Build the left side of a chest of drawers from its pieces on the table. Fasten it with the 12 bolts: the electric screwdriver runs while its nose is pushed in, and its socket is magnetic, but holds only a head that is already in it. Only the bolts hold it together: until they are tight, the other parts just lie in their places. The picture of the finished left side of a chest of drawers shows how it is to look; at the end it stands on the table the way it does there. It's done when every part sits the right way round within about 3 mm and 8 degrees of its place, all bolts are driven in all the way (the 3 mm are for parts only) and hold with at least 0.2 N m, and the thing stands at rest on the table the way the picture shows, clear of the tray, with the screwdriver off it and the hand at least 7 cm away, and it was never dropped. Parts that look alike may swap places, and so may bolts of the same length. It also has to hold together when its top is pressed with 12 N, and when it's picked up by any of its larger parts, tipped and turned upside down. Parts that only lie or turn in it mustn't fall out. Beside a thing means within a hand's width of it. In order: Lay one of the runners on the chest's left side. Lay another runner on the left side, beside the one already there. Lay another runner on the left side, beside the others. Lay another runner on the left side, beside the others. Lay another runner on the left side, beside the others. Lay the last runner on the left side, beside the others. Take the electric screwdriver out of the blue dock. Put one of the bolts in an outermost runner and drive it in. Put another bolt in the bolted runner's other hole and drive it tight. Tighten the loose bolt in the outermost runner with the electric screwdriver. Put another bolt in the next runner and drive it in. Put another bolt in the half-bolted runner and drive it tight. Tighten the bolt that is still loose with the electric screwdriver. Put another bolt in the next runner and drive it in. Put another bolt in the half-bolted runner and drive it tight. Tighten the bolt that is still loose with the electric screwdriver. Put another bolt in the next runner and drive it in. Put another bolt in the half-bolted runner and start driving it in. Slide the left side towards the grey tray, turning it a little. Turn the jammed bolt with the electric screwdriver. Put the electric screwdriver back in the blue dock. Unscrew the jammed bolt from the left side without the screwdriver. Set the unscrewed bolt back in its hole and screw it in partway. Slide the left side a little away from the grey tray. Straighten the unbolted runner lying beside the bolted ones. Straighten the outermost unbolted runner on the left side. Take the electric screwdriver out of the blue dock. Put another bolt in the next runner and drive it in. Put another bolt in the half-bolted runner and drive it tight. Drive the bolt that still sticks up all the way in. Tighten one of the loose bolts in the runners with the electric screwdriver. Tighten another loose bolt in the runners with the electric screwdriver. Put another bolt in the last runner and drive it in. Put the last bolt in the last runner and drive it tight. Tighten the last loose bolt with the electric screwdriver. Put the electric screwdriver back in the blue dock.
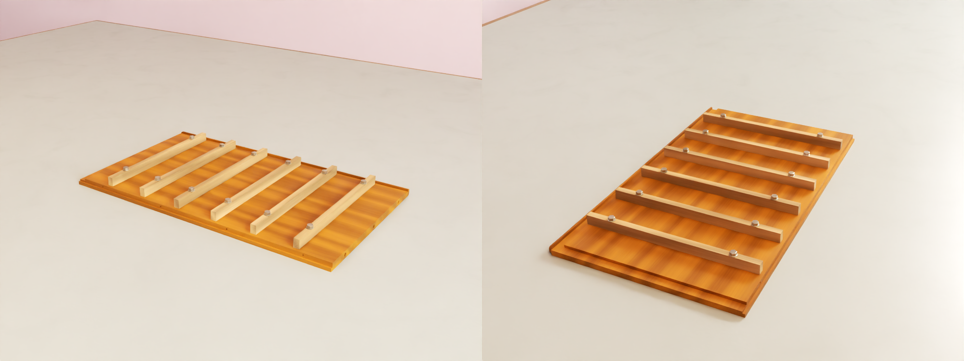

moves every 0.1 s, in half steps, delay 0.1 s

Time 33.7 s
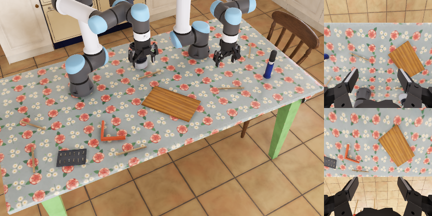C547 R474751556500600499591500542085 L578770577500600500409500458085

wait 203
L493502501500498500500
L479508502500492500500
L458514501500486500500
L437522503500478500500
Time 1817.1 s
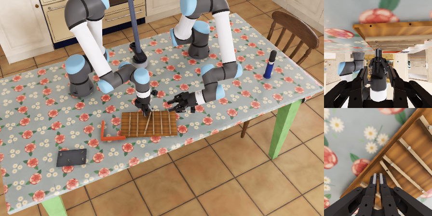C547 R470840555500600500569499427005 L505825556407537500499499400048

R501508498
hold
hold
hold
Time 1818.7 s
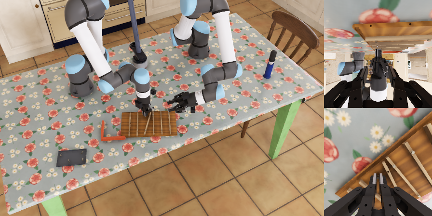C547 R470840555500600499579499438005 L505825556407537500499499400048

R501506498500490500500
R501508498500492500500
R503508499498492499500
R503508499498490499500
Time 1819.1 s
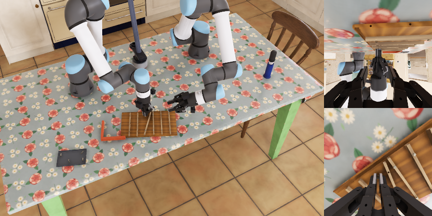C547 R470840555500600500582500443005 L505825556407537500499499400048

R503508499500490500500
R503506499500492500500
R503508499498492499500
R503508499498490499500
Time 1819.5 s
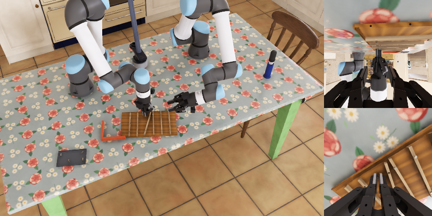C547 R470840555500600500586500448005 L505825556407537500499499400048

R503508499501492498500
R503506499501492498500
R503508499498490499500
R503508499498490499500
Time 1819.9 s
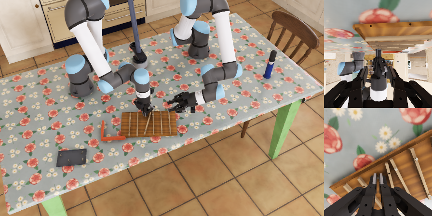C547 R470840555500600500589500454005 L505825556407537500499499400048

R503506499500492500500
R503506499500492500500
R503508499498492499500
R503508499499492497500
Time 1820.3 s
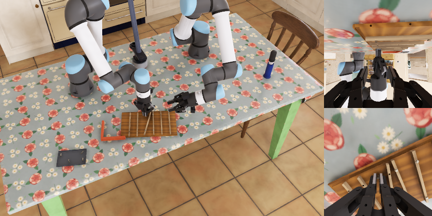C547 R470840555500600500592500460005 L505825556407537500499499400048

R503508499499492497500
R503506499500490500500
R503506499500490500500
R503508499498492499500
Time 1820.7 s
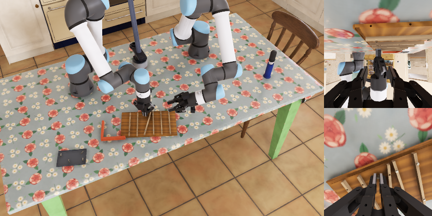C547 R470840555500600500594500466005 L505825556407537500499499400048

R503508499498492499500
R503508499498492499500
R503506499499492497500
R503506499501492498500
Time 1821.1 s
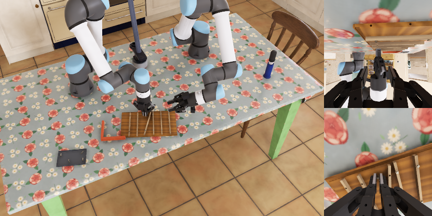C547 R470840555500600499596500471005 L505825556407537500499499400048

R503508499500492500500
R503508499498490499500
R503508499498490499500
R503508499500492500500
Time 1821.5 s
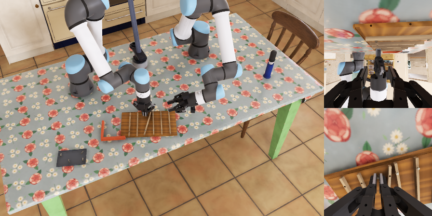C547 R470840555500600499597500478005 L505825556407537500499499400048

R503506499500492500500
R503506499499490497500
R503508499499490497500
R503508499500492500500
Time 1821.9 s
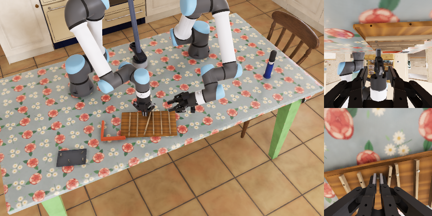C547 R470840555500600500599499484005 L505825556407537500499499400048

R503508497500492500500
R503506499498492499500
R503508499499492497500
R503506499498490499500
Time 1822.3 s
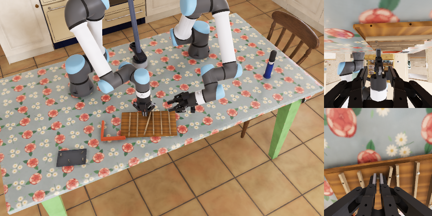C547 R470840555500600499599500489005 L505825556407537500499499400048

R503508497500492500500
R503508497500492500500
R503506499499492497500
R503506499499490497500
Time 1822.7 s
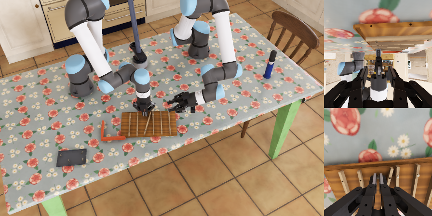C547 R470840555500600500600500496005 L505825556407537500499499400048

R503508499498490499500
R505508498500492500500
R503508499500492500500
R503506499499492497500
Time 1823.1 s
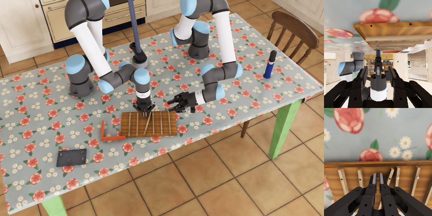C547 R470840555500600500600500502005 L505825556407537500499499400048

R503506499499492497500
R503508499500492500500
R505508498500492500500
R504508500498490499500
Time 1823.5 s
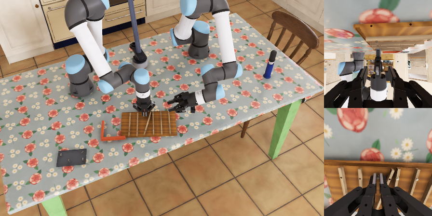C547 R470840555500600500600500508005 L505825556407537500499499400048

R504506500499490497500
R503506499501492498500
R503506499501492498500
R504508500498490499500
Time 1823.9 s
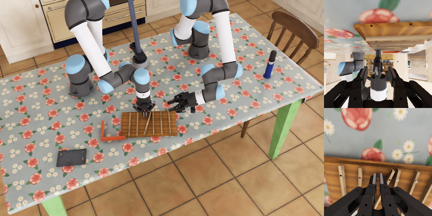C547 R470840555500600500599500514005 L505825556407537500499499400048

R504508500498490499500
R504508500501492498500
R503506499501492498500
R503506499501492498500
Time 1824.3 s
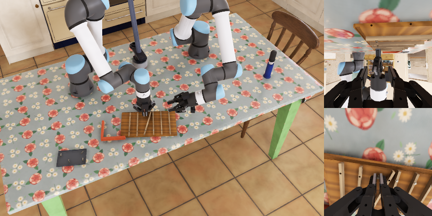C547 R470840555500600500598500521005 L505825556407537500499499400048

R504508500501492498500
R504508500498492499500
R504508500498490499500
R503506499501490498500
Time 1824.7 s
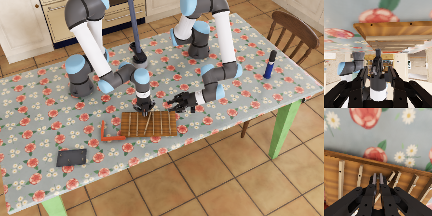C547 R470840555500600499596500527005 L505825556407537500499499400048

R504506500501492498500
R504508500500492500500
hold
R504508500501496498500
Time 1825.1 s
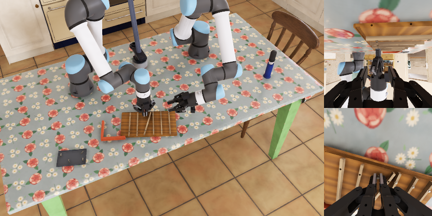C547 R470840555500600499595500532005 L505825556407537500499499400048

hold
hold
hold
hold
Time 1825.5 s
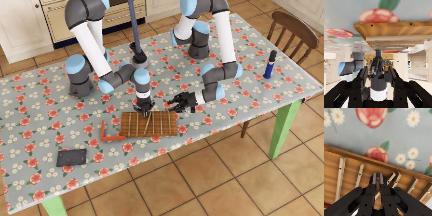C547 R470840555500600500594500534006 L505825556407537500499499400048

hold
hold
hold
hold
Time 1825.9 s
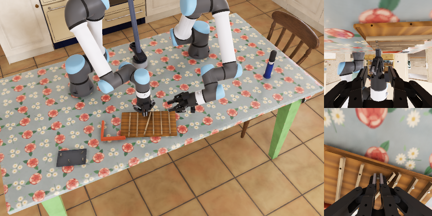C547 R470840555500600500594500534006 L505825556407537500499499400048

hold
hold
hold
hold
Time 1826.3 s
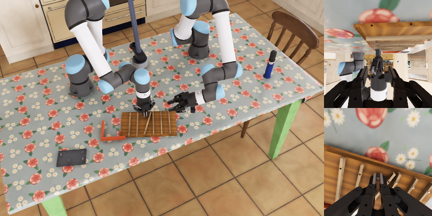C547 R470840555500600500594500534006 L505825556407537500499499400048

hold
hold
hold
hold
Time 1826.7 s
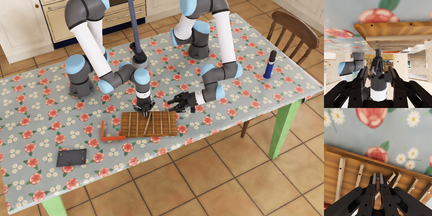C547 R470840555500600500594500534006 L505825556407537500499499400048

hold
hold
R504506500
hold
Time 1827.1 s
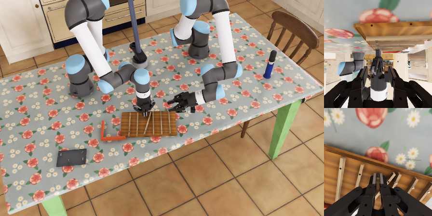C547 R470840555500600500594500534006 L505825556407537500499499400048

R504508500
R504508500499498497500
R504508500499496497500
R504506500500492500500
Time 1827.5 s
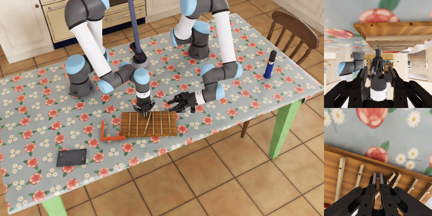C547 R470840555500600499594500535006 L505825556407537500499499400048

R504506500500492500500
R504508500501492498500
R504508500501492498500
R504506500501492498500
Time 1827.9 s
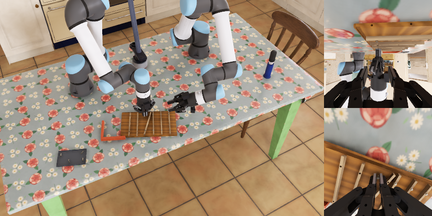C547 R470840555500600500592500540006 L505825556407537500499499400048

R504506500499490497500
R504508500499490497500
R504508500500492500500
R504508500500492500500
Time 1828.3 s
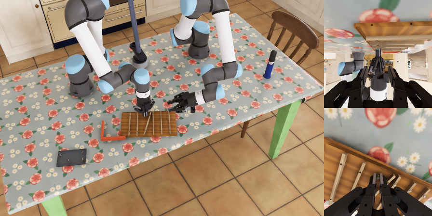C547 R470840555500600500589500546005 L505825556407537500499499400048

R504506500501490498500
R504506500499492497500
R504508500499492497500
R504508500501492498500
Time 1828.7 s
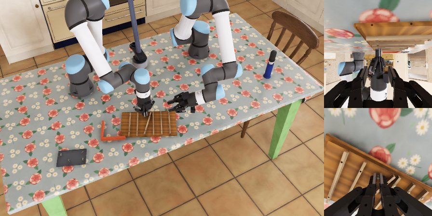C547 R470840555500600499586500551006 L505825556407537500499499400048

R504508500501492498500
R504506500501490498500
R504506500501490498500
R504508500498492499500
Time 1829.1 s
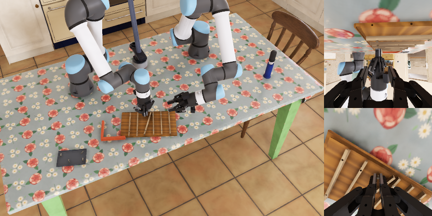C547 R470840555500600500582500557005 L505825556407537500499499400048

R504508500498492499500
R504508500501492498500
R504506500501492498500
R504506500501492498500
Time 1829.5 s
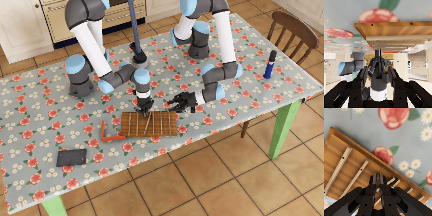C547 R470840555500600500579500561006 L505825556407537500499499400048

R504508500501490498500
R504508500501490498500
R504506500499492497500
R504506500499492497500
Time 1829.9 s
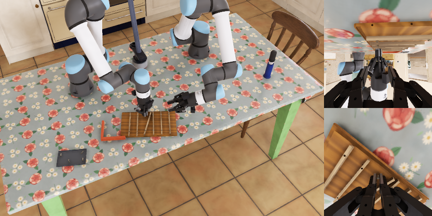C547 R470840555500600500575500566006 L505825556407537500499499400048

R504508500498492499500
R504508500499492497500
R504508500501490498500
R504506500501490498500
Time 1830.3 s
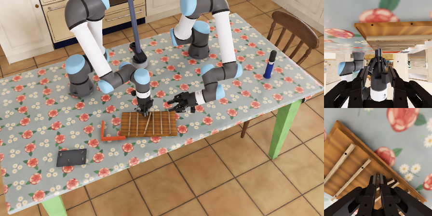C547 R470840555500600500571500571006 L505825556407537500499499400048

R504506500499492497500
R504508502499492497500
R504508502501492498500
R504508502501492498500
